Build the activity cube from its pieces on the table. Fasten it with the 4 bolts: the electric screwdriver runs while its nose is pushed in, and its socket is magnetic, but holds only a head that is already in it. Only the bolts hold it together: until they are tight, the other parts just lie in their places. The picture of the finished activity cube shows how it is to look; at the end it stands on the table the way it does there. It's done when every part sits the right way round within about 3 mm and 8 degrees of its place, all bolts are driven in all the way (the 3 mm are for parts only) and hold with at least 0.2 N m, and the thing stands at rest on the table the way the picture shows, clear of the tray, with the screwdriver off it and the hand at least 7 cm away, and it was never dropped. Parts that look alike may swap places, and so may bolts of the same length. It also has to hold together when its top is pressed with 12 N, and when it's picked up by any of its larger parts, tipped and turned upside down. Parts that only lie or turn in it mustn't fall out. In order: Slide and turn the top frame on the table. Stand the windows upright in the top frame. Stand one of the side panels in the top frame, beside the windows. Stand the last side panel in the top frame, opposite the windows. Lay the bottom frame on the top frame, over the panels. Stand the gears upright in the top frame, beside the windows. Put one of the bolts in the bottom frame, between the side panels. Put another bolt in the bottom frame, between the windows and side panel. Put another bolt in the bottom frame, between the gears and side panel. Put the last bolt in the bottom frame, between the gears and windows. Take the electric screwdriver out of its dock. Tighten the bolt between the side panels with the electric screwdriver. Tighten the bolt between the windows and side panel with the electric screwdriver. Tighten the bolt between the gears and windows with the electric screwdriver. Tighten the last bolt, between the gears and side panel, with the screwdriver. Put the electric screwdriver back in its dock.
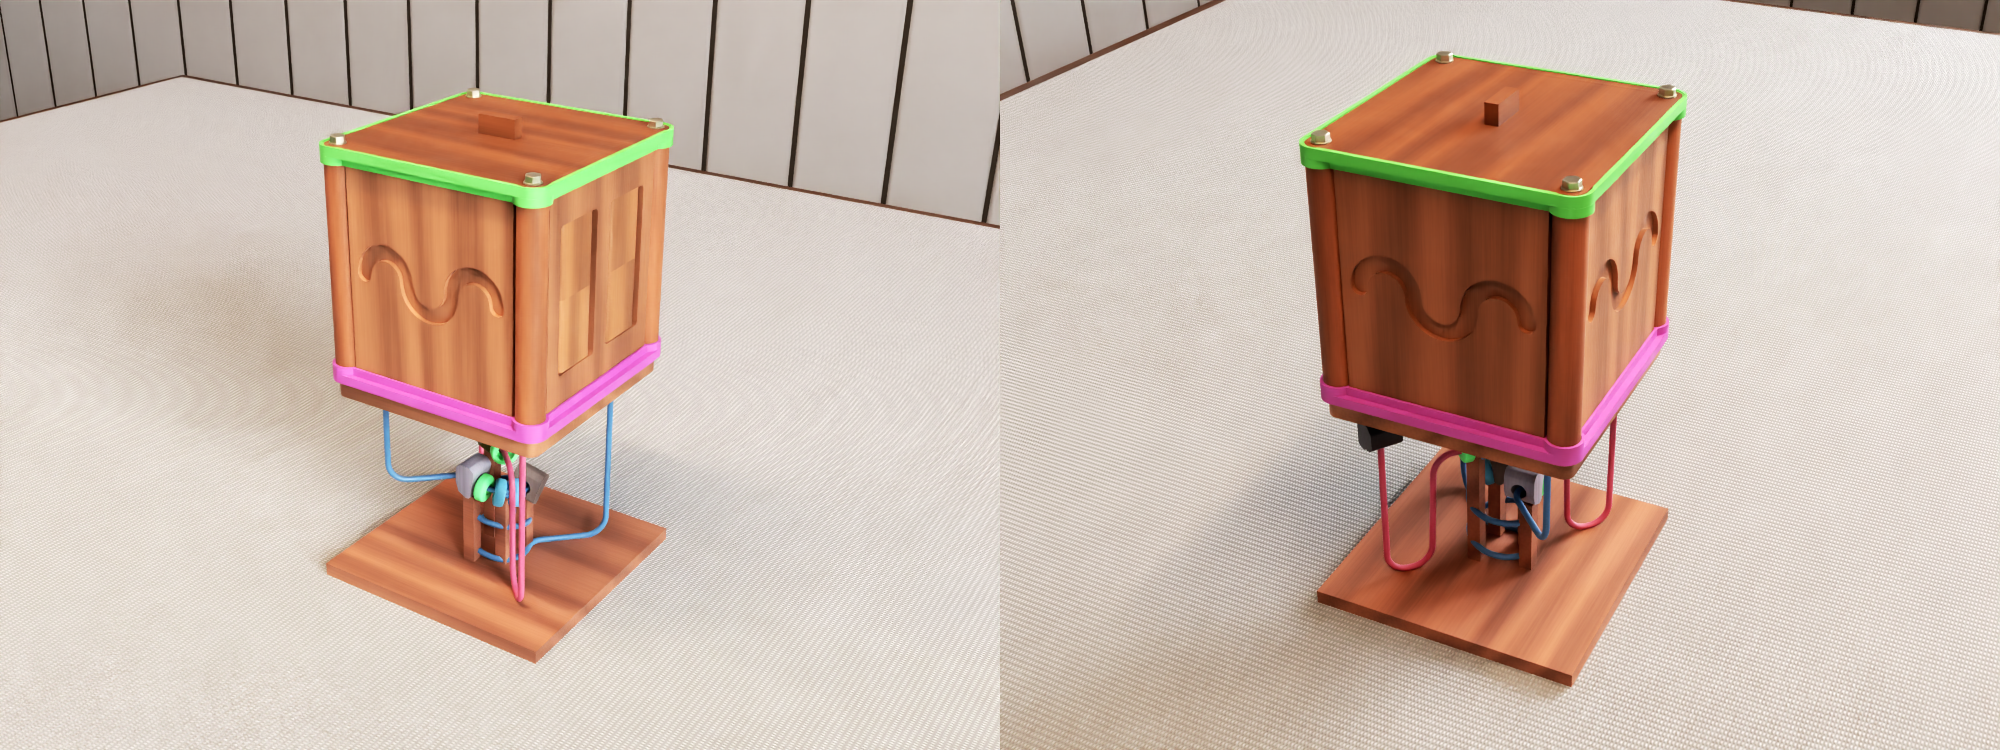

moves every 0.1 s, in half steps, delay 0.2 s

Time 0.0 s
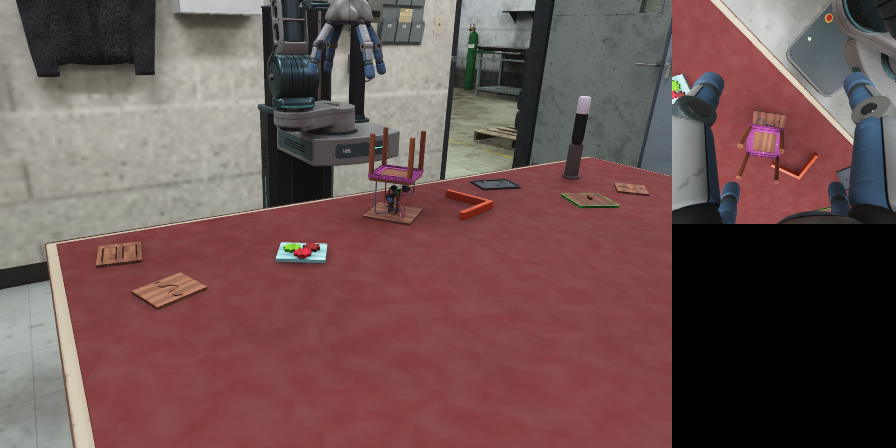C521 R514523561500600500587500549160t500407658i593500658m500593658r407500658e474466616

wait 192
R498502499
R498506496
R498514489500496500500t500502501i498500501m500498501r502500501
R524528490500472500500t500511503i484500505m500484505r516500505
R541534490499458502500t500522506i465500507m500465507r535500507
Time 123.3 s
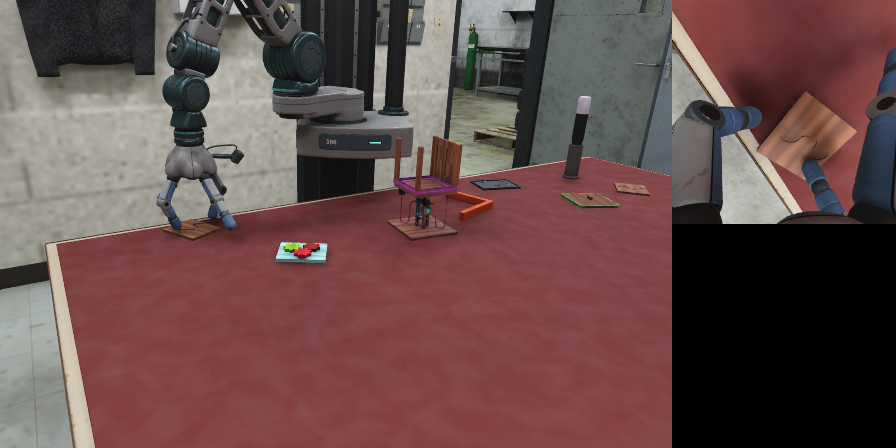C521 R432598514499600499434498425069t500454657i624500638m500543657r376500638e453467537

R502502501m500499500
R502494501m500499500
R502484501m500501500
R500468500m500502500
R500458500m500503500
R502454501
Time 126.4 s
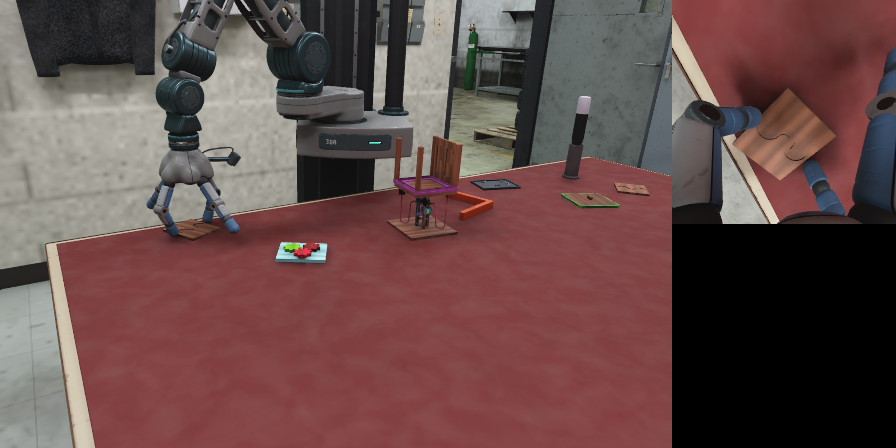C521 R431598508500600500445500417072t500454657i624500638m500545657r376500638e454469533

hold
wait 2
Rm500489500
Rt500502500m500496500
Rt500505499i497500503m500493498r503500502
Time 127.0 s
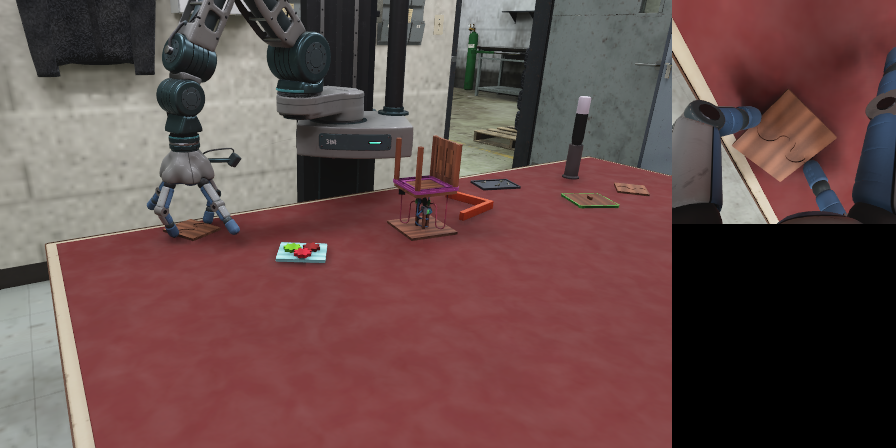C521 R431599508499600500445500417072t500454657i624500638m500545657r376500638e454470532

Ri494500505r506500505
Rt500507499i493500506m500492498r507500506
Ri493500505r507500505
Rt500505499i493500505m500494499r507500505
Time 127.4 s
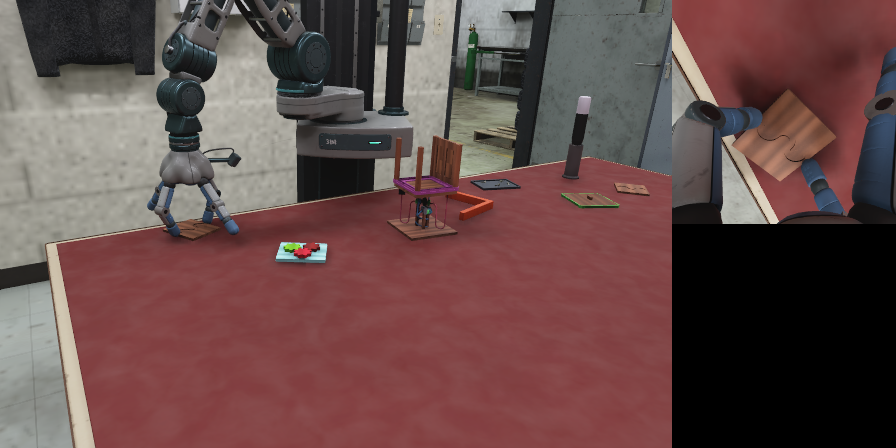C521 R431599508499600500445500417066t500456657i621500640m500541657r379500641e454470532

Rt500506499i493500505m500494499r507500505
Ri493500505m500494499r507500505
Ri493500505r507500505
Ri493500504r507500504
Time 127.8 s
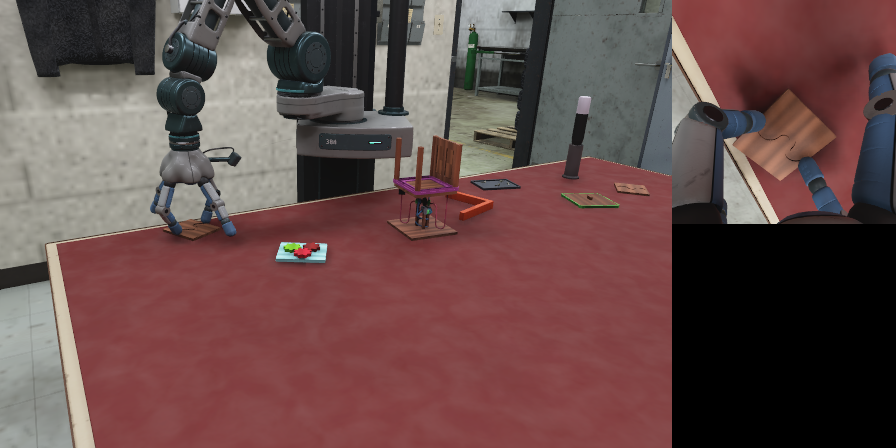C521 R431598508499600500445500417057t500461656i613500647m500537656r388500647e454469532

Ri493500504r507500504
hold
Ri494500503r505500503
R499504502r504500502
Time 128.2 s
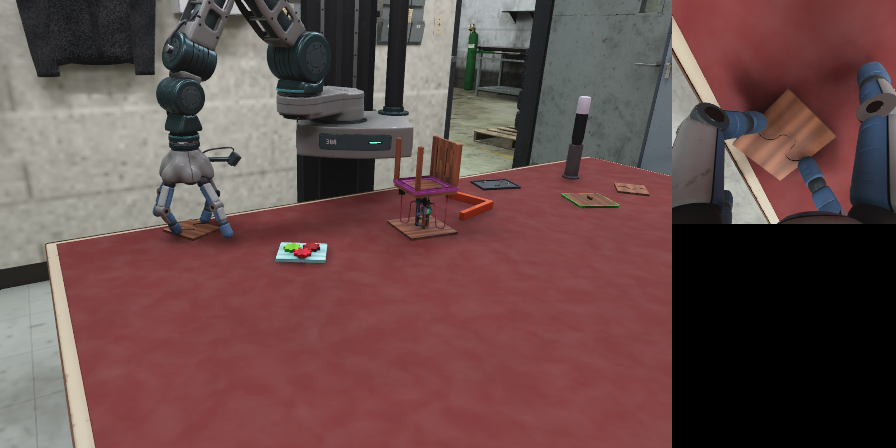C521 R431598508499600500445500417056t500462656i604500652m500537656r396500653e454469532

R500504503500504500500
R498502513500512500500i497500501
R499500526500520500500r502500500
R498500545500532500500
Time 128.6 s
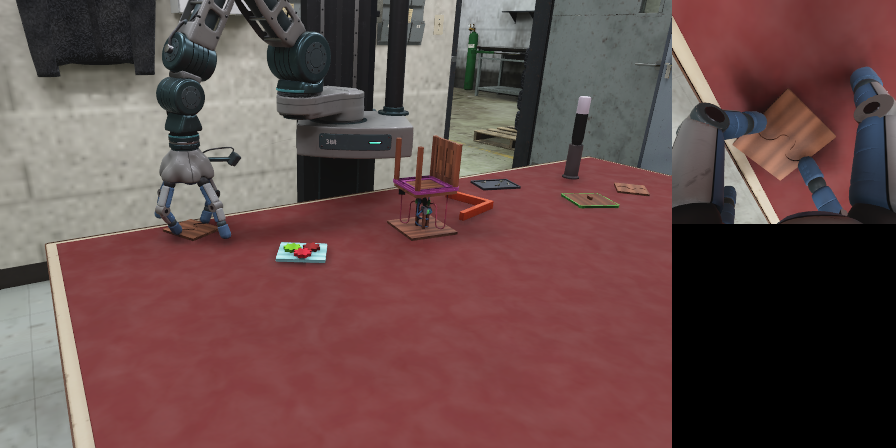C521 R431598508499600500444500417056t500462656i599500655m500537656r401500655e454469533

R499500558500540500500r501500500
R499500558500540500500
R499500553500538500500
R500502539501530498500
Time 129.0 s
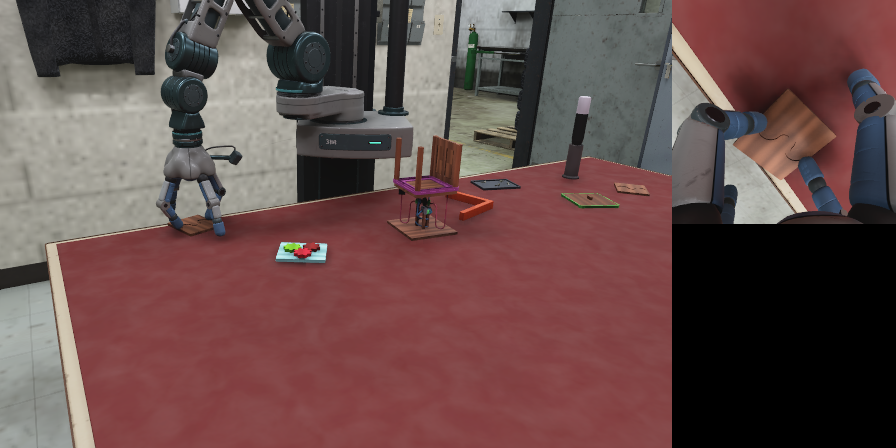C521 R431598516499600500428499431056t500462656i597500656m500537656r403500656e453467537

R498502523500520500500
hold
R500500503
hold
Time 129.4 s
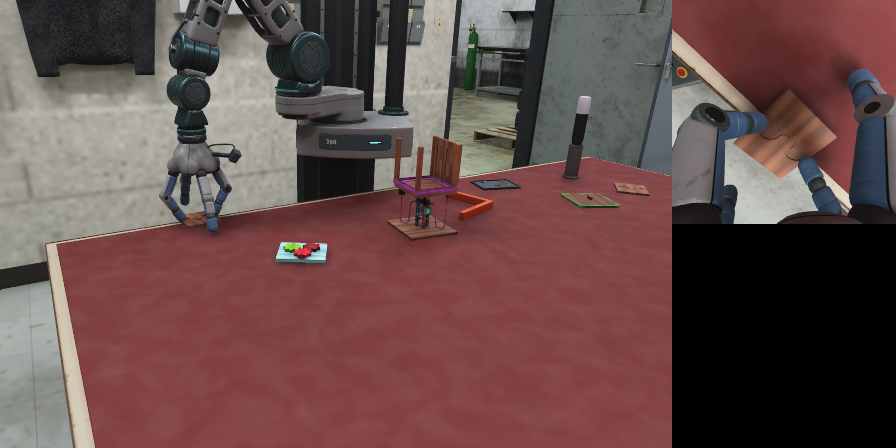C521 R431598524500600500415500448056t500462656i597500656m500537656r403500656e452466541

hold
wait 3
Ri502500500m500495499r499500500
Rt500499500i510500495m500499499r491500496
Rt500495501i518500490m500505501r482500490
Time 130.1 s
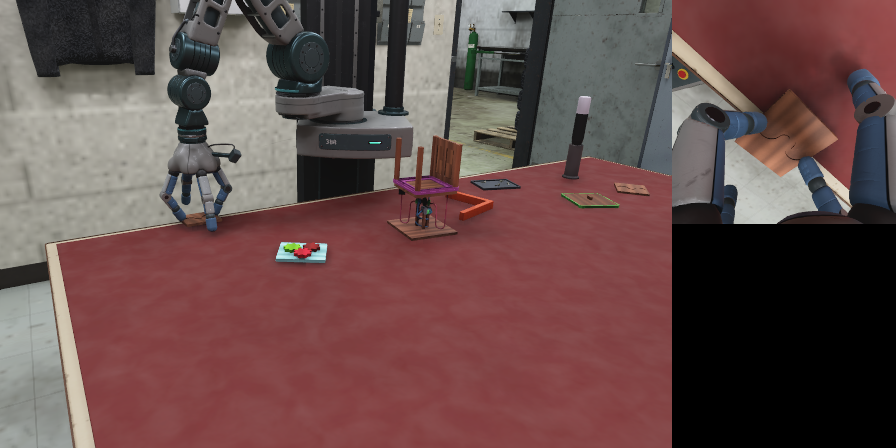C521 R431598525499600500414499449056t500462656i597500656m500537656r403500656e452466541

Rt500493501i518500488m500509501r477500485
Rt500493501i514500490r482500486
Rt500494501i509500493
Rt500498500i506500494
